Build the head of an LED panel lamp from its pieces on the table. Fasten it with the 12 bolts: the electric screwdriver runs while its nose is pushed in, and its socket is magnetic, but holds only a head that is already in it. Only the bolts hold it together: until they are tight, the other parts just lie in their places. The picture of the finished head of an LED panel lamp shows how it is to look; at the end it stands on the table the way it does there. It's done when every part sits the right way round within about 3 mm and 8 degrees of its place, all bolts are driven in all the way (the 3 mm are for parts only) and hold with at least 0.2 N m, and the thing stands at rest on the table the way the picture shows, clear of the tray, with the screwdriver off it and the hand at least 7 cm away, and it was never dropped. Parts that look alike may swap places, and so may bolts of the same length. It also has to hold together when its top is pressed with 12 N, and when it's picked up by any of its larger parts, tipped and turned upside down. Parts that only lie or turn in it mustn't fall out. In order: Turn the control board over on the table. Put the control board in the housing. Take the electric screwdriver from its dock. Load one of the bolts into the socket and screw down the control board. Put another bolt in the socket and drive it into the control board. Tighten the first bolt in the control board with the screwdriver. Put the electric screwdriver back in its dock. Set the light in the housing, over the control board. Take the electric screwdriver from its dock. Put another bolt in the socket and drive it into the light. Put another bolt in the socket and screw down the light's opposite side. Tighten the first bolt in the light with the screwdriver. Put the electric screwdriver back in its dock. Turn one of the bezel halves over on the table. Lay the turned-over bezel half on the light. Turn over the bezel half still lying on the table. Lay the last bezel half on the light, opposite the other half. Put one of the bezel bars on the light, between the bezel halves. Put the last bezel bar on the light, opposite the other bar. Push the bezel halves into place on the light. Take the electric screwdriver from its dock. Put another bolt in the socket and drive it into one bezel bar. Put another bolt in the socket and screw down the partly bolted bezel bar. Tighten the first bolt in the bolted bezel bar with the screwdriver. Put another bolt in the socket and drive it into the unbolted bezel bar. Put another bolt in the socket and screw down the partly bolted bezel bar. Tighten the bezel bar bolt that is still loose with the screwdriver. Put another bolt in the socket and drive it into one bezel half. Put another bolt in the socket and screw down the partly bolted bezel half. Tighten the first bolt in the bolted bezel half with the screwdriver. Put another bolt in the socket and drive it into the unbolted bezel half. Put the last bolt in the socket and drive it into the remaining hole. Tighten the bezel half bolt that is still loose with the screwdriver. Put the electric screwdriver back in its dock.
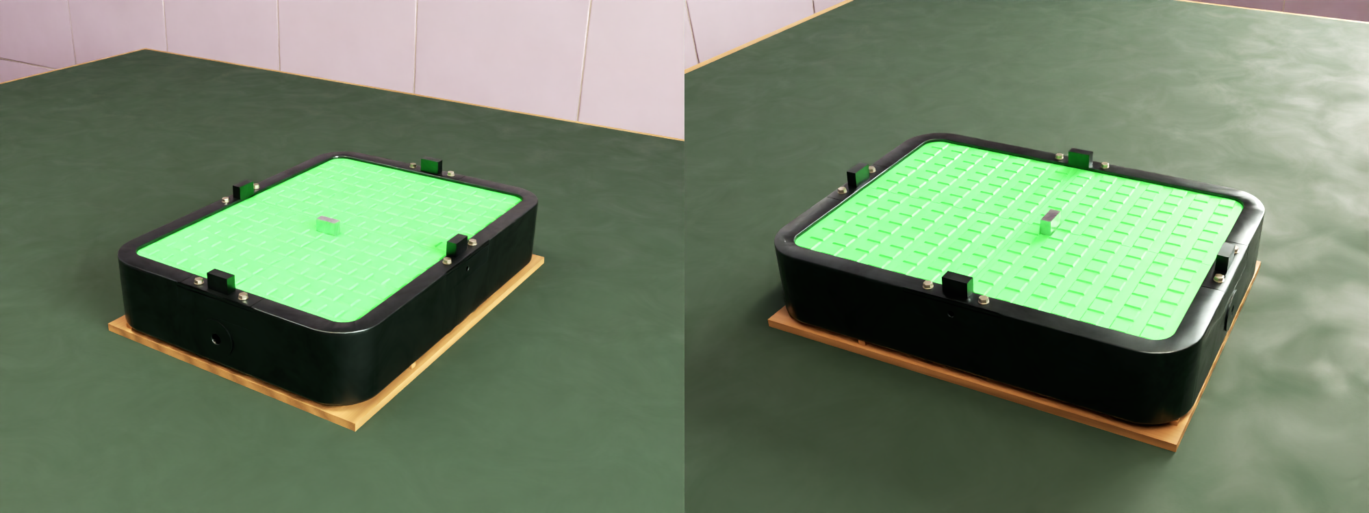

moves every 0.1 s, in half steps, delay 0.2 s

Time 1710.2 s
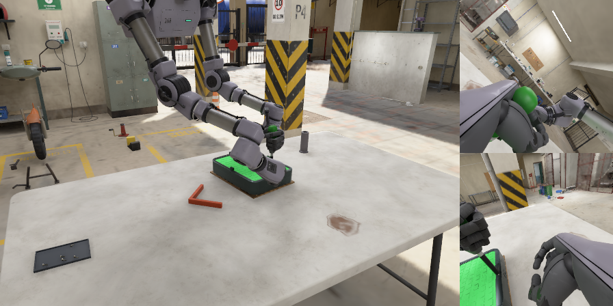C522 R530629521496572569599512494001t515535608i522558610m505544575r489540566l473538559e448554525 L523601539434500425425503566000t515478623i519472615m505457576r489461575l473464573e478562628

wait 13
B500498503
Lt504482496 B500496505
B500497504
Li499515487
L502500500
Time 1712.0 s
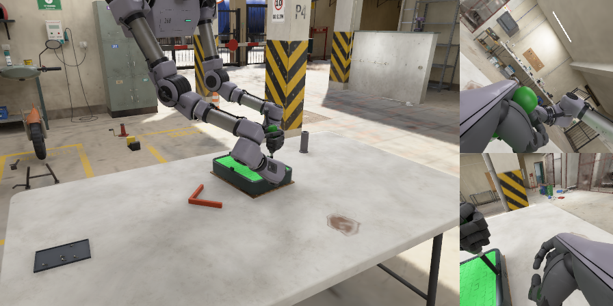C522 R530629520495572569599512495001t515535608i522558610m505544575r489540566l473538559e448554524 L523601539435500424424503565000t515478623i519472615m505457576r489461575l473464573e477562627

hold
hold
hold
hold
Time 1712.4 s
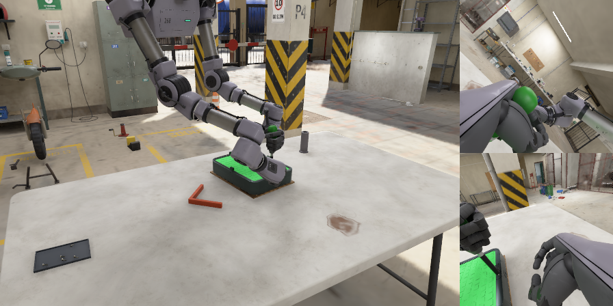C522 R530629521495572569599512495001t515535608i522558610m505544575r489540566l473538559e448554524 L524601539435500424424503565000t515478623i519472615m505457576r489461575l473464573e477562627

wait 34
B500503497
B499505494
B499505495
hold
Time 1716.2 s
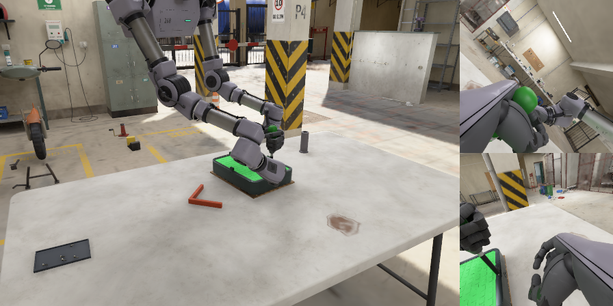C522 R530629521496572569599512494001t515535608i522558610m505544575r489540566l473538559e447554525 L524601539434500425425503566000t515478623i519472614m505457576r489461575l473464573e478562628

hold
hold
hold
hold
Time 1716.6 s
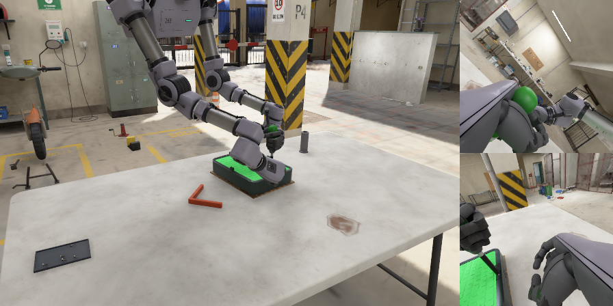C522 R530629521496572569599512493001t515535608i522558610m505544575r489540566l473538559e447554525 L524601540434500425425503566000t515478623i519472614m505457576r489461575l473464573e478562628

hold
hold
hold
hold
hold
hold
hold
hold
hold
hold
hold
hold
hold
Li499515486
hold
Lt504481496
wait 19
B500500499
hold
hold
hold
hold
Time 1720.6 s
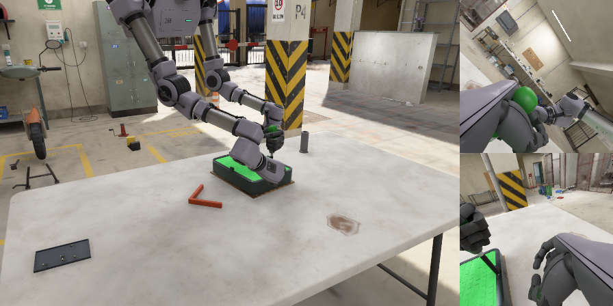C522 R529629521496572569599512493001t515535608i522558610m505544575r489540566l473538559e447554525 L523601539434500425425503566000t515478623i519472615m505457576r489461575l473464573e478562628

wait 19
Li499515487
hold
hold
Li499515487
hold
hold
hold
hold
hold
hold
R500504500 L500502500
R500506500e500506500 L500506500e500506500
R500506500 L500506500
hold
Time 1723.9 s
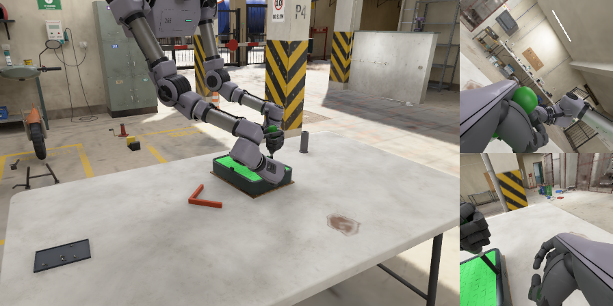C522 R529630521496572569599512493001t515535608i522558610m505544575r489540566l473538559e448554525 L523602539434500425425503566000t515478623i519472615m505457576r489461575l473464573e478562628

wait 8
L502500500
hold
hold
hold
hold
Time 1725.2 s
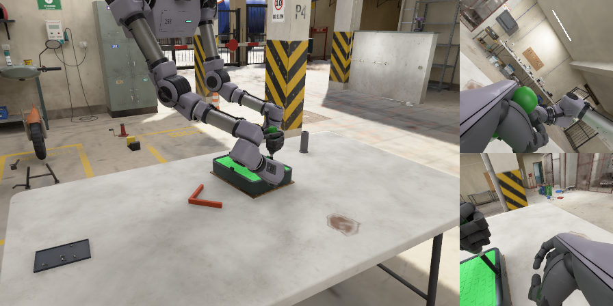C522 R529630521496572569599512493001t515535608i522558610m505544575r489540566l473538559e447554525 L523602539434500425425502566000t515478623i519472614m505457576r489461575l473464573e478563628

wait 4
R500502500e500506500 L500504500e500506500
R500508500e500512500 L500508500e500512500
R500510500 L500510500
hold
hold
hold
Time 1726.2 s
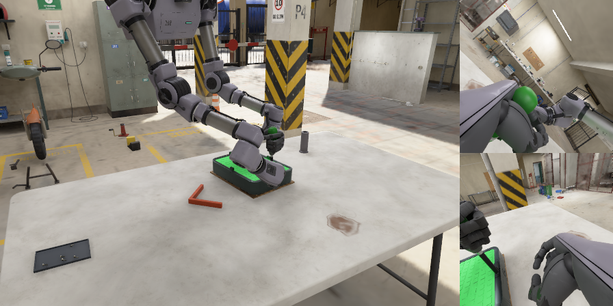C522 R529632521496572569599512493001t515535608i522558610m505544575r489540566l473538559e448556525 L524603539434501425425502566000t515478623i519472614m505457576r489461575l474464573e478564628

hold
hold
hold
hold
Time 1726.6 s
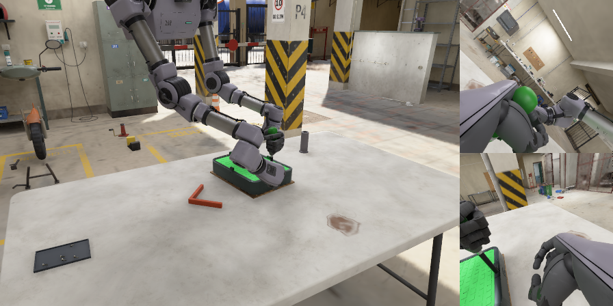C522 R529632521496572569599512493001t515535608i522558610m505544575r489540566l473538559e448556525 L524603539434501425425502566000t515478623i519472614m505457576r489461575l474464573e478564628

hold
hold
hold
hold
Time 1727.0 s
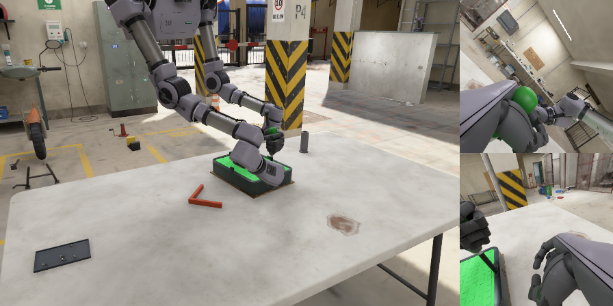C522 R529632521496572569599512493001t515535608i522558610m505544575r489540566l473538559e448556525 L524603539434501425425502566000t515478623i519472614m505457576r489461575l474464573e478564628

hold
hold
hold
hold
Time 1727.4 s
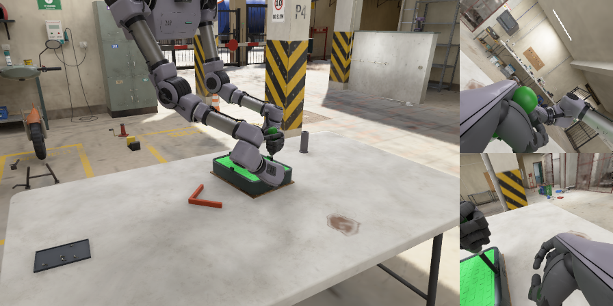C522 R529632521496572569599512493001t515535608i522558610m505544575r489540566l473538559e448556525 L524603539434501425425502566000t515478623i519472614m505457576r489461575l474464573e478564628

hold
hold
hold
hold
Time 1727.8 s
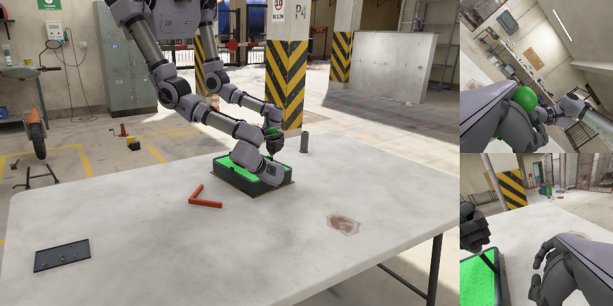C522 R529632521496572569599512493001t515535608i522558610m505544575r489540566l473538559e448556525 L524603539434501425425502566000t515478623i519472614m505457576r489461575l474464573e478564628

hold
R500494500 L500498502
R500482500e498488501 L500486502e504486501
R500474500e500472500 L500474502e506472499
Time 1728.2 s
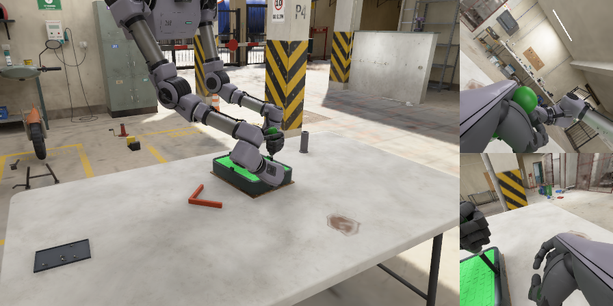C522 R529632521496572569599512493001t515535608i522558610m505544575r489540566l473538559e447556525 L524603539434501425425502566000t515478623i519472614m505457576r489461575l474464573e477564628

R502474500e502470499 L502472500i499515486e506470499
L502486500i499515487
Li499515486
Li499515487
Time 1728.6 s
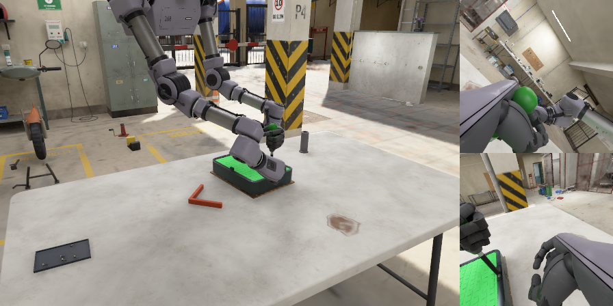C522 R530627521496572569599512493001t515535608i522558610m505544575r489540566l473538559e447551525 L524599539434500425425503566000t515478623i519472614m505457576r489461575l473464573e478559628

hold
hold
hold
hold
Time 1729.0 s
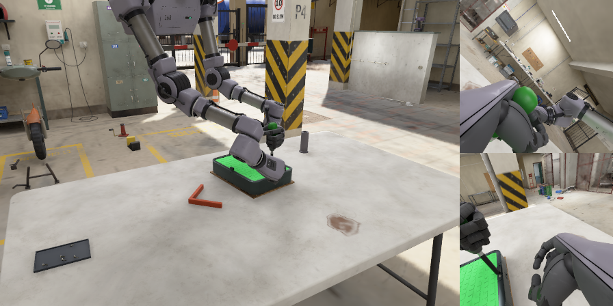C522 R529627521496572569599512493001t515535608i522558610m505544575r489540566l473538559e447551525 L524598539434500425425503566000t515478623i519472615m505457576r489461575l473464573e478560628

hold
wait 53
L500496500
R496500499498498500500 L500492500
R488502497497494497500 L498484501499502498500
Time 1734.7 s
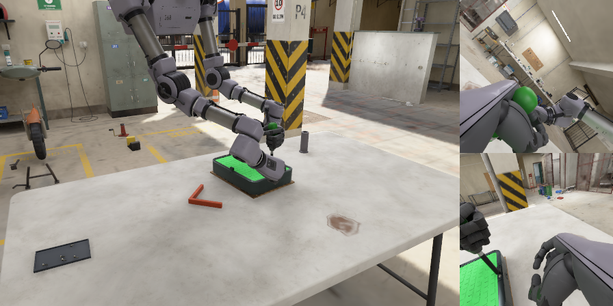C522 R529627521496572569599512493001t515535608i522558610m505544575r489540566l473538559e447551525 L523598539434500425425503566000t515478623i519472614m505457576r489461575l473464573e478560628

R475506494495488495500 L495474503493504496500
R461510491492482492500 L492466506489508495500
R445516489486476488500 L491460510485510492500
R437520487484472488500 L491458512483512492500
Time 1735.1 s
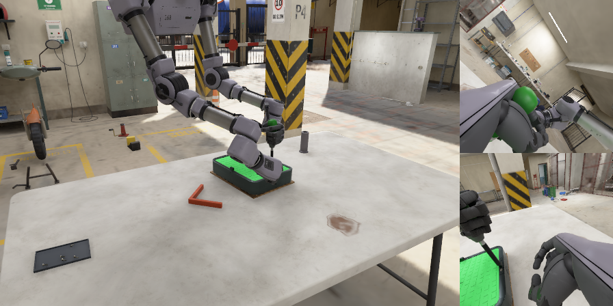C522 R524628520493575566600508501001t515535608i522558610m505544575r489540566l473538559e444553525 L522593540432498427427508568000t515478623i519472614m505457576r489461575l473464573e477560629

R433520486484470488500 L488458514482512491500i499515486
R432518483485468486500 L489454512480514491500
R434518484485470486500 L487454511480514491500
R430520483484468488500 L489454512480514491500
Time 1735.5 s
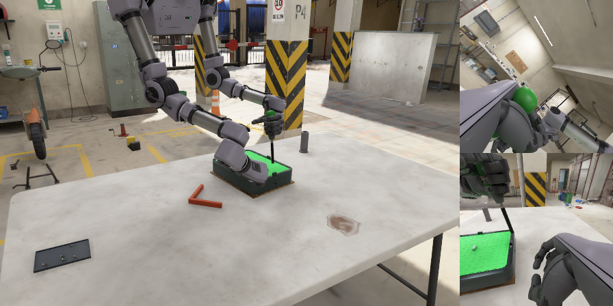C522 R510632516488583554598500522001t515535608i522558610m505544575r489540566l473538559e435556524 L520584543425492434434521572000t515478623i519472614m505457576r489461575l473464573e478560631

R431518487484468488500 L489456510479514493500
R429520489485470486500 L489454510480514491500
R429522489485470486500 L487454509480512491500
R427522488484468488500 L487456509480512491500
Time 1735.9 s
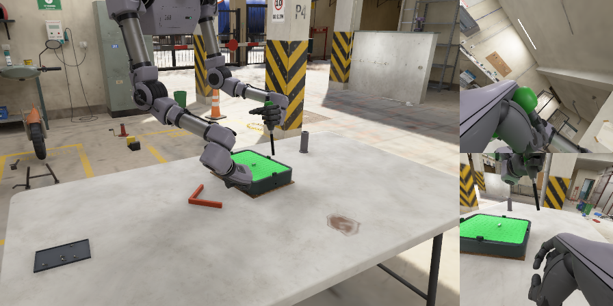C522 R495637513486591540590494544001t515535608i522558610m505544575r489540566l473538559e425558524 L517574546418487444443536574000t515478623i519472614m505457576r489461575l473464573e480559631

R429520487484470488500 L489456510480514491500
R430520485485470486500 L489452510480514491500
R430520485485468486500 L489452512480514491500
R432520485484470488500 L487452511480514491500
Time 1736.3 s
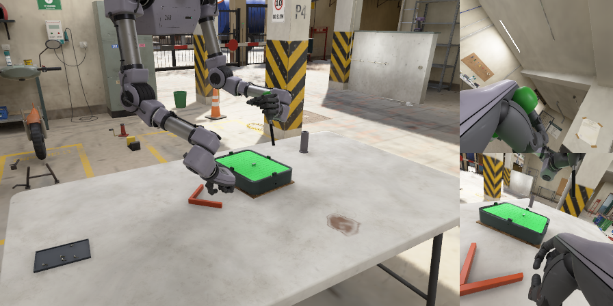C522 R479642510488596526577493564001t515535608i522558610m505544575r489540566l473538559e414560524 L514564549413485453453551572000t515478623i519472614m505457576r489461575l473464573e482559630

R430520485482470487500 L487452511478514490500
R427522486482470487500 L485454511479514493500
R429522487484470488500 L486456509479512493500
R437518489486472488500 L487456509480512491500
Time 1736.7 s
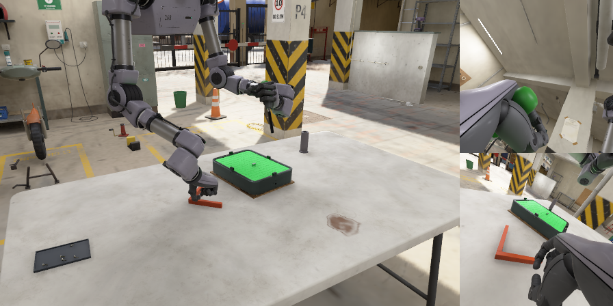C522 R464646506493599511559495580001t515535608i522558610m505544575r489540566l473538559e404560525 L511554552408483465463564567000t515478623i519472614m505457576r489461575l473464573e483558628

R443516490486474488500 L490458508482512491500
R456512493490480491500 L492468506487510493500
R478506497
R496500499
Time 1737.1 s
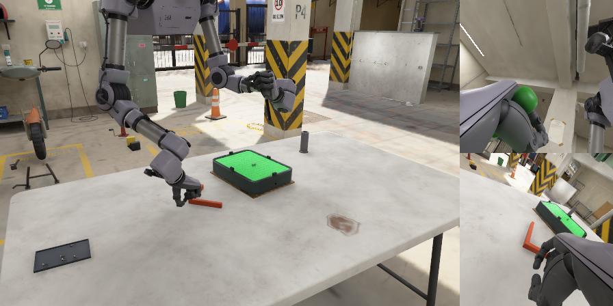C522 R452650504500600500543499590001t515535608i522558610m505544575r489540566l473538559e395559525 L508546554405484475471574561000t515478623i519472614m505457576r489461575l473464573e484558625

hold
L500500500498500500500
Li499515487
hold
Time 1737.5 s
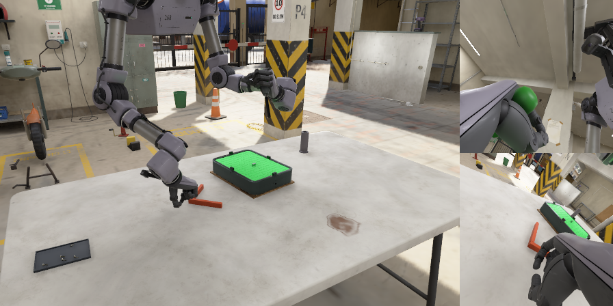C522 R452650504500600500543500591001t515535608i522558610m505544575r489540566l473538559e394559526 L508546554404484475472574560000t515478623i519472614m505457576r489461575l473464573e484558625

hold
Li499515487
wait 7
B497497502
B493491504
L498498500 B487484508
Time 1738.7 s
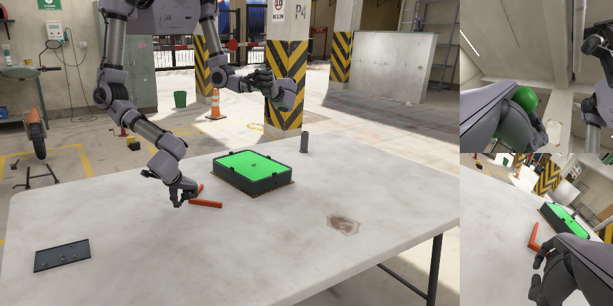C522 R452650504500600500542500591001t515535608i522558610m505544575r489540566l473538559e394559525 L508546554405484475472575560000t515478623i519472615m505457576r489461575l473464573e484558625

B482477511
B478471514
B473465517
L499500498 B469460519
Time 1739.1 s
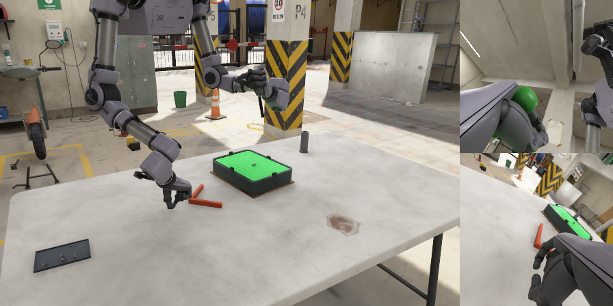C522 R444650500500600500540500592001t515535608i522558610m505544575r489540566l473538559e386559520 L499546552405484472470575559000t515478623i519472615m505457576r489461575l473464573e472558622

B466456521
B463451523
B461448525
B459445526
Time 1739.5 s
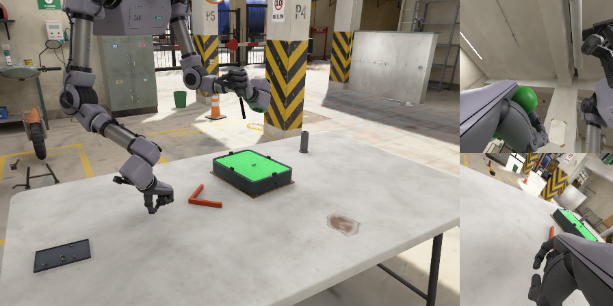C522 R428650492500600500534500594001t515535608i522558610m505544575r489540566l473538559e369559508 L480546547407484466466575557000t515478623i519472615m505457576r489461575l473464573e449558615

B457444527
B457444527
B456442528
B457443527
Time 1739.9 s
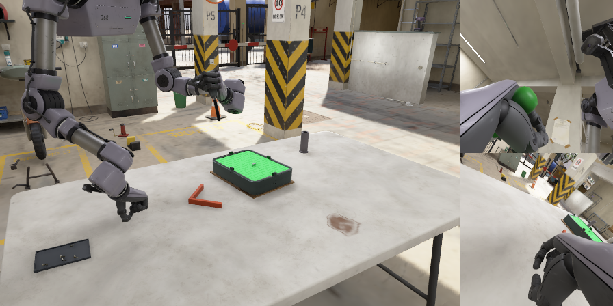C522 R409650479500600500526500596001t515535608i522558610m505544575r489540566l473538559e349559490 L456546538410484459462575554000t515478623i519472615m505457576r489461575l473464573e420558604

B458445526
B460448525
B463452523
B466456522
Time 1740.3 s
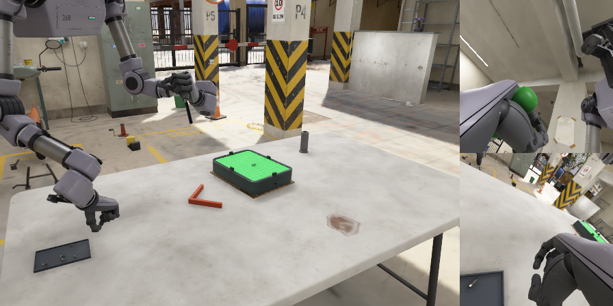C522 R391650465500600500519500598001t515535608i522558610m505544575r489540566l473538559e330559472 L433546528414484452457575551000t515478623i519472614m505457576r489461575l473464573e392558591

B469459520
B473464517
B477470514
B481477511
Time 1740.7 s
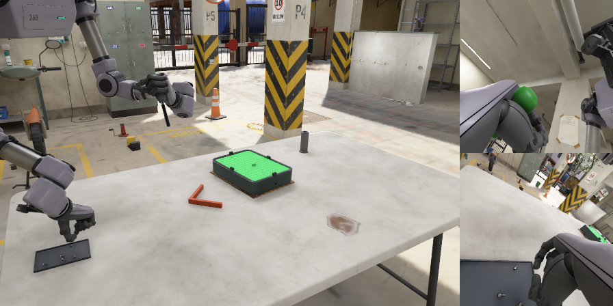C522 R378650454500600500513500599001t515535608i522558610m505544575r489540566l473538559e317559457 L417546519417484447454575549000t515478623i519472614m505457576r489461575l473464573e372558579

B486482509
B491489506
hold
hold
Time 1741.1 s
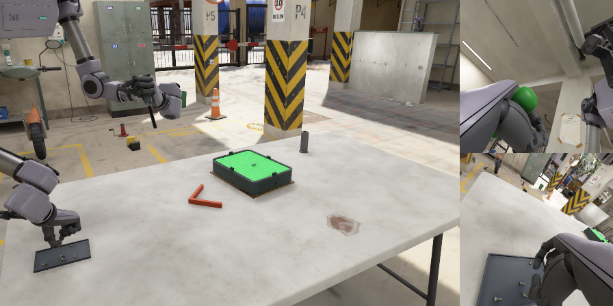C522 R372650448500600500510500600001t515535608i522558610m505544575r489540566l473538559e311559450 L409546514418483445453575547000t515478623i519472614m505457576r489461575l473464573e363558574

hold
hold
hold
hold
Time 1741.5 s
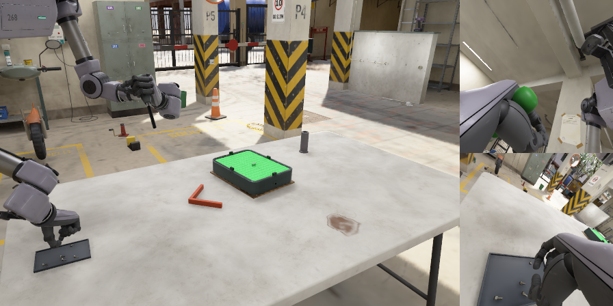C522 R373650449500600500510500600001t515535608i522558610m505544575r489540566l473538559e312559450 L409546515418484445453575547000t515478623i519472614m505457576r489461575l473464573e363558574

hold
hold
hold
hold
hold
hold
hold
hold
hold
hold
hold
hold
hold
hold
hold
hold
hold
hold
hold
Li499515486
hold
hold
hold
hold
hold
hold
hold
hold
Lt505481496
hold
hold
hold
hold
hold
hold
hold
hold
hold
Lt504481496
hold
hold
Li499515487
hold
hold
Li499515487
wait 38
R502508499
R503516495
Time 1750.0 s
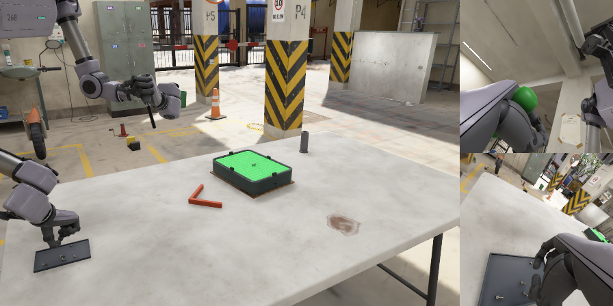C522 R373650449500600500510500600001t515535608i522558610m505544575r489540566l473538559e311559450 L409546515418484445453575547000t515478623i519472614m505457576r489461575l473464573e363558574

R504524493
R502528492
R501528494
R501520496
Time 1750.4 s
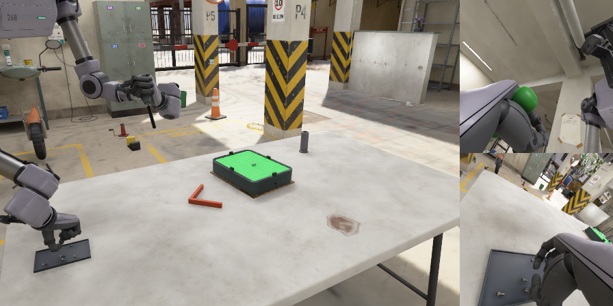C522 R373654448500600500510500600001t515535608i522558610m505544575r489540566l473538559e316559450 L409546515418484445453575547000t515478623i519472614m505457576r489461575l473464573e363558574

R500510498
R500504498
hold
hold
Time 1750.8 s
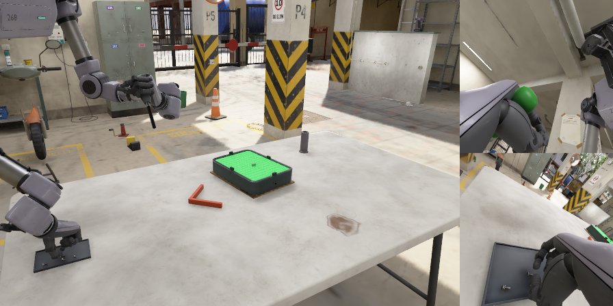C522 R373657447500600500510500600001t515535608i522558610m505544575r489540566l473538559e319559450 L409546515418484445453575547000t515478623i519472614m505457576r489461575l473464573e363558574

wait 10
Li499515486
R498502501500496500500
R494506501500490500500
R489510502500484500500
R487512501500482500500
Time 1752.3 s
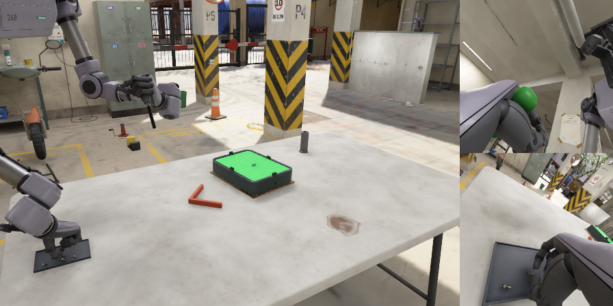C522 R373658447500600500508500600001t515535608i522558610m505544575r489540566l473538559e319559450 L409546515418484445453575547000t515478623i519472614m505457576r489461575l473464573e363558574

R492514500500486500500
R496514501
R500510502500498500500
R500506500
